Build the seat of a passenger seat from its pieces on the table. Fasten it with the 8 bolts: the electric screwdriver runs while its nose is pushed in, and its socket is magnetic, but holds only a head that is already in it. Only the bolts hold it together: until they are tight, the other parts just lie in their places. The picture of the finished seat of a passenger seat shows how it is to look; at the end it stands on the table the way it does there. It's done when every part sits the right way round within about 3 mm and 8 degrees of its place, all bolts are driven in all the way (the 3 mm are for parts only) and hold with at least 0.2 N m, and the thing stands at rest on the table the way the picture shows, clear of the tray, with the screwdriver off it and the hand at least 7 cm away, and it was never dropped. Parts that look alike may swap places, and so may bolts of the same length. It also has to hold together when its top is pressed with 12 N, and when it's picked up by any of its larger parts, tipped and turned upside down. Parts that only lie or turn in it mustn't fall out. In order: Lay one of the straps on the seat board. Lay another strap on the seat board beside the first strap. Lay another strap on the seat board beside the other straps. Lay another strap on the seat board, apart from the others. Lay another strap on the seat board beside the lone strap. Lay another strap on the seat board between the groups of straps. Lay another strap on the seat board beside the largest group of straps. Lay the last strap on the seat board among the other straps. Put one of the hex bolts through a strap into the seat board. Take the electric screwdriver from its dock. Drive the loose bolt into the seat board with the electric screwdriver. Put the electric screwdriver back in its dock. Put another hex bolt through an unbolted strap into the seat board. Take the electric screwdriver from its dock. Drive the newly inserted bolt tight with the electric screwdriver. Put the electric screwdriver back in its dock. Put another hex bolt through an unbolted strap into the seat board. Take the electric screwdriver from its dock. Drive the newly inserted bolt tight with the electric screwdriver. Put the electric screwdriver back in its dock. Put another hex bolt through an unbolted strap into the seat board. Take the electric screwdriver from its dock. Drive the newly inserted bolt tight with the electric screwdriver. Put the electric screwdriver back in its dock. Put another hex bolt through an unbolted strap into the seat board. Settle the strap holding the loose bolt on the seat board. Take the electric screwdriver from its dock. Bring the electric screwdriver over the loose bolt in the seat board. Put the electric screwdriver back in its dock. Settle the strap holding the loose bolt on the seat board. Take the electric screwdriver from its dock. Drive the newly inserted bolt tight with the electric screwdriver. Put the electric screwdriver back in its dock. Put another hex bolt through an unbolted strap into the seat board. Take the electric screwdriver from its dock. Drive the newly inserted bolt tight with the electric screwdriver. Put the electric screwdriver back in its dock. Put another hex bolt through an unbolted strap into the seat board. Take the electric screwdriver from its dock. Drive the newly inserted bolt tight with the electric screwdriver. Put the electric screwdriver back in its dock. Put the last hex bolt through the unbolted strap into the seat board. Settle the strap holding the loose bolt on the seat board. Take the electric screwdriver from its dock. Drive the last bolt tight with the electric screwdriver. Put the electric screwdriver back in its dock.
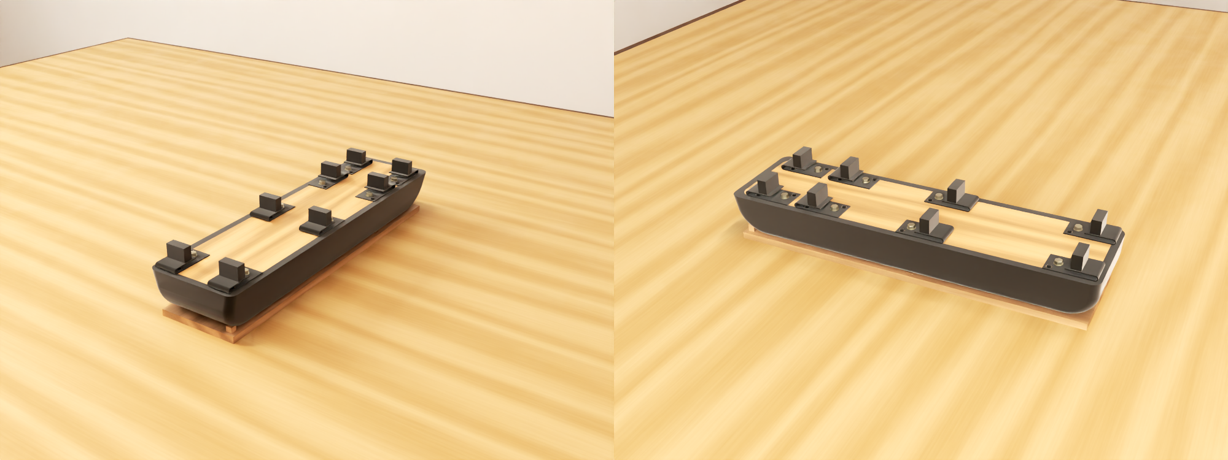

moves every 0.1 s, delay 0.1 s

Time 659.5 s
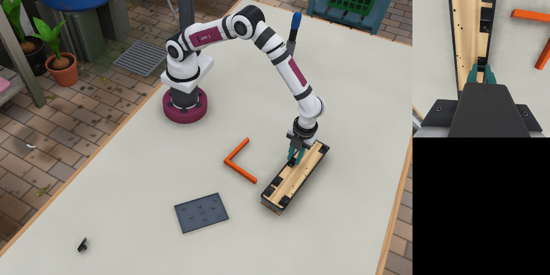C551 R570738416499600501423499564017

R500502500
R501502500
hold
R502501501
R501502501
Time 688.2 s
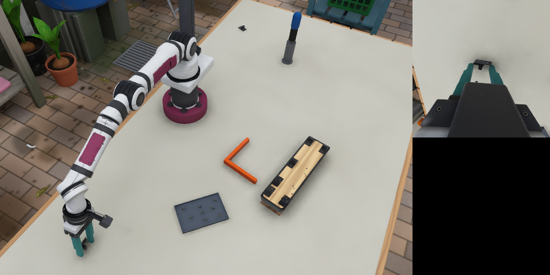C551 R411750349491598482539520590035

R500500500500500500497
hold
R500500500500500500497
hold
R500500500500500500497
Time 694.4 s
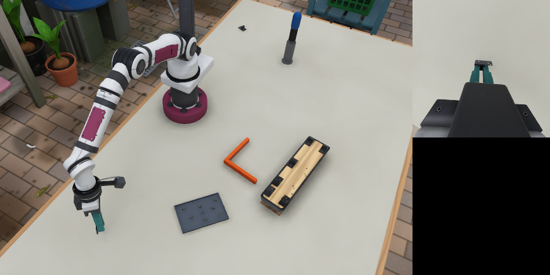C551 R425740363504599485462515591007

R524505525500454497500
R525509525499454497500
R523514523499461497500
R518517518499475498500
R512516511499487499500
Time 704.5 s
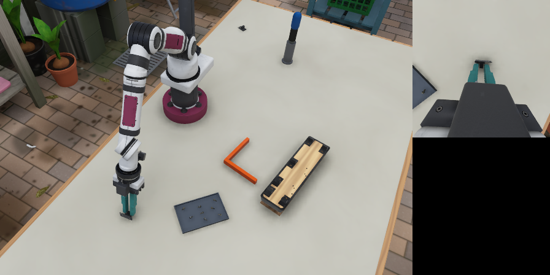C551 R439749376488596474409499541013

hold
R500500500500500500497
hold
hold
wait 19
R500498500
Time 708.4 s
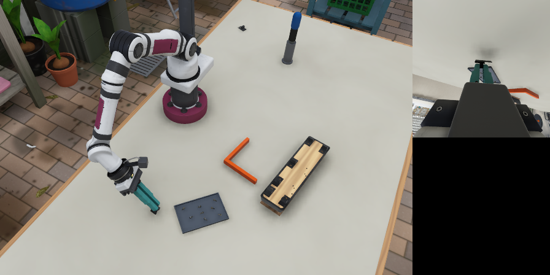C551 R462744377558578477527508596007

R503507501507508491500
R501505501
R499504500
R497503500
R495502501
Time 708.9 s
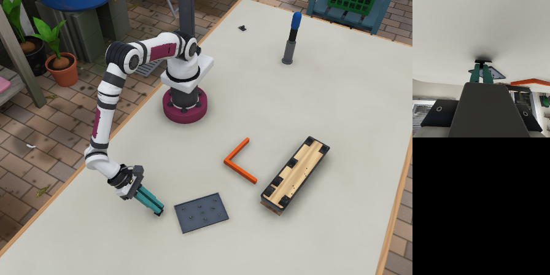C551 R463747378563574477534500594007

R495504502
R495505502500500501496
R495506502500500501497
R496506501501500501512
hold
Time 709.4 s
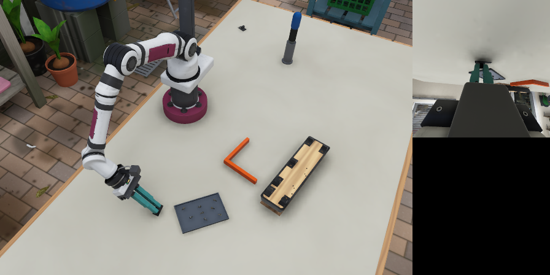C551 R461749378563574478534499594020

R499501500500500501500
hold
R500498500
R500493500
R499487500499498502500
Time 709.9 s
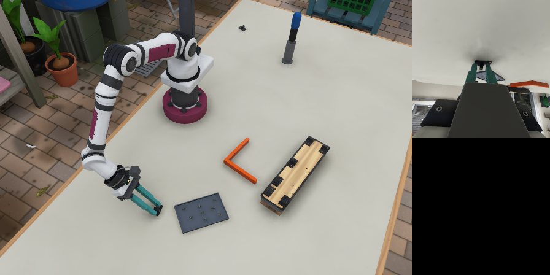C551 R460747378563575477534500594020

R499482500497495505500
R501482501494489509500
R502488501491481514500
R502494500489475518508
R501498499488470521500
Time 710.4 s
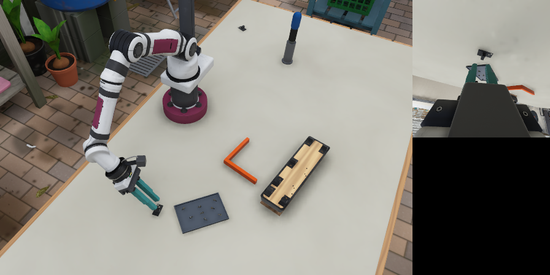C551 R461740379548586483500520598027

R501500499489468522500
R500501500491467521500
R500502500494465520500
R500504500496464520500
R500506500498465519500
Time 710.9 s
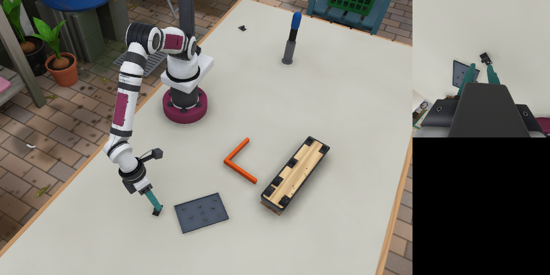C551 R461742378519598494432518571028

R500509500500466517500
R500511500501469515500
R499509500501477511500
R499505500501486507500
R499503500501494503500
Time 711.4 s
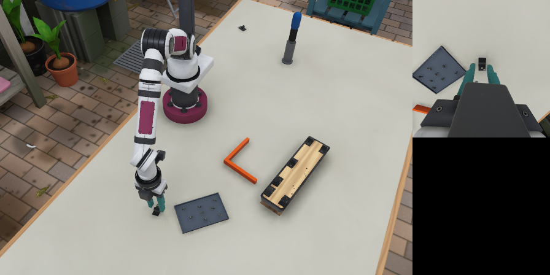C551 R460746378500600499407500536028

hold
R500500500500500500500
hold
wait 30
R499502500
R499505500
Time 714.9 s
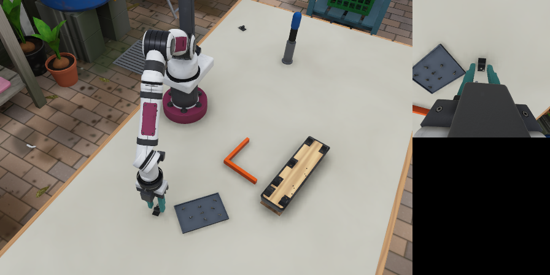C551 R460746378500600500406500535028

R499507500500499500500
R499508500
R499506500
R500503500
hold
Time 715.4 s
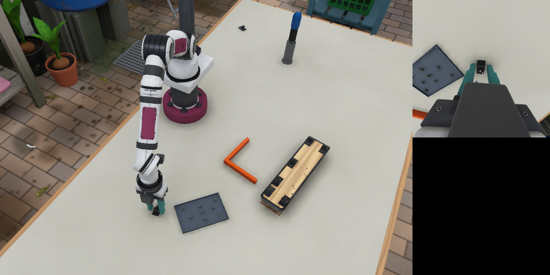C551 R460750378500600500406500534028

hold
R500500500500500500495
hold
hold
R500500500500500500495
hold
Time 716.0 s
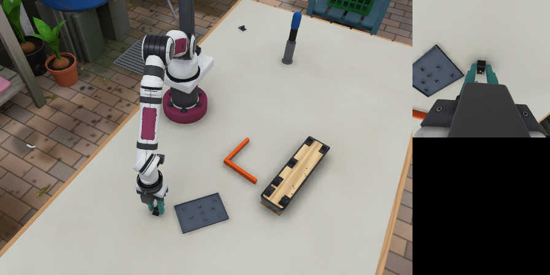C551 R460750378500600500406500534018

R500500500500500500495
hold
hold
R500500500500500500505
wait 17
R500498500
R501494501
R508487502
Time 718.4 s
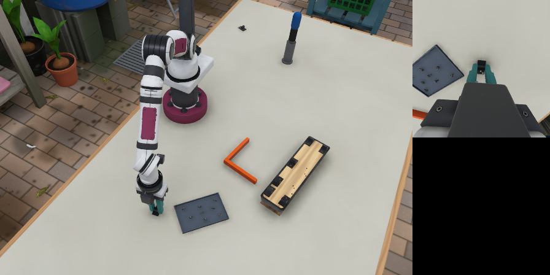C551 R460749378500600500406500534017

R522478502500501500500
R535474503500502500500
R542477505500504500500
R545481506501504499500
R545483505501504499500
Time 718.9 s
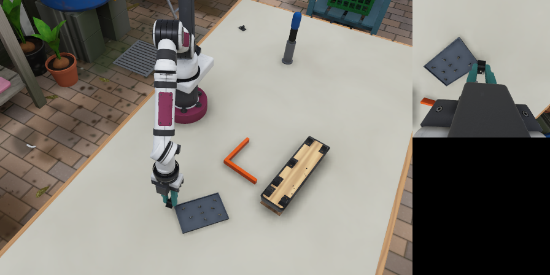C551 R476737380498600499408499538017

R545485505501505499500
R546487505500506499500
R547488505500505499500
R548490505500505499500
R549491504500505499500
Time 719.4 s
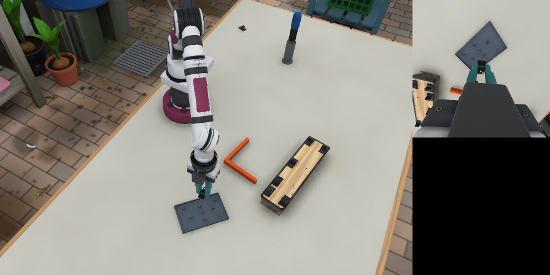C551 R501730382498600499411499547017

R549492504501505498500
R548493505500506498500
R548495505500506499500
R549496504500505499500
R550497504500505499500
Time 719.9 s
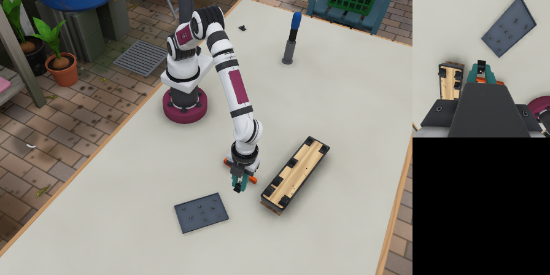C551 R530726385498600500417499556017

R552500504500505498500
R553503504500505498500
R552507504500505499500
R547512505500504499500
R537516505499503498500
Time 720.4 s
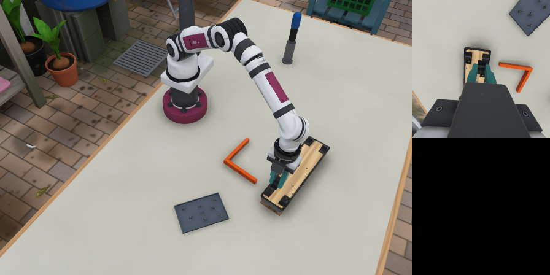C551 R557728387498600501423498564017

R524518504
R513517502
R506513502
R502508501
R500503500500500500500
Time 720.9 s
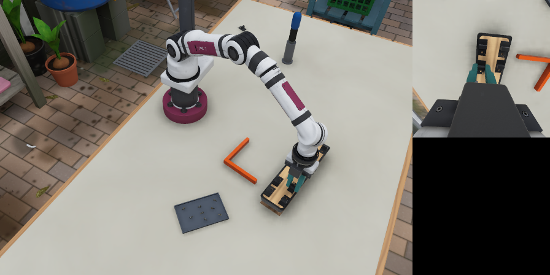C551 R564735388500600500424500565017

hold
hold
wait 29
R500502500
R500504500
R500505500
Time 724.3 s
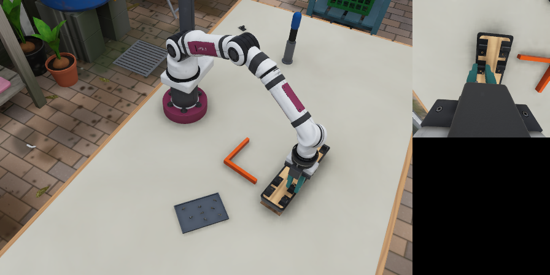C551 R564736388500600500424500565017

R500505500
R500504500
R500503500
R500502500
R500502500
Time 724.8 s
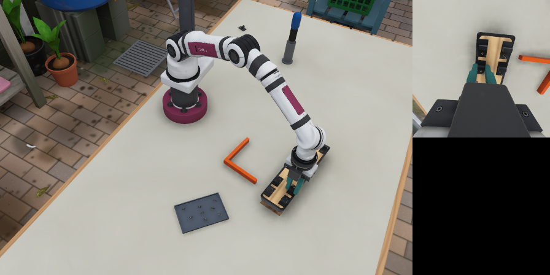C551 R564738388500600500424500565017

R499502500
hold
R499502499
hold
R500502499
R501501499
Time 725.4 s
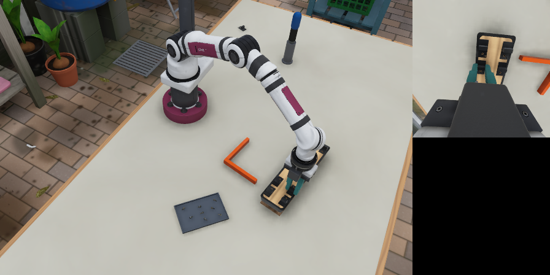C551 R564739388500600500424500565017

R501501500
hold
R500501501
hold
R499501501
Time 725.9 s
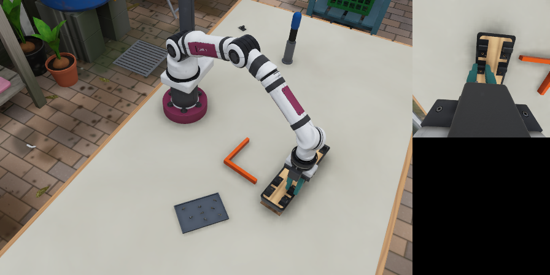C551 R564739388500600499424500565017

hold
hold
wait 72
R500500500
R500500500500500500514
R500500500500500500510
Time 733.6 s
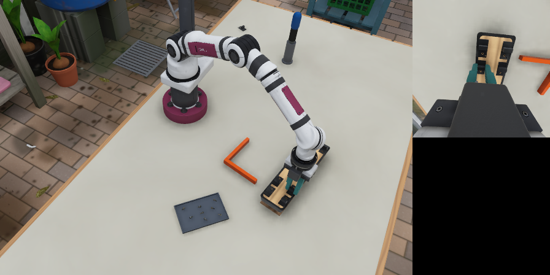C551 R564739388500600499424500564018

hold
hold
R500498500
R499493500
R499484501
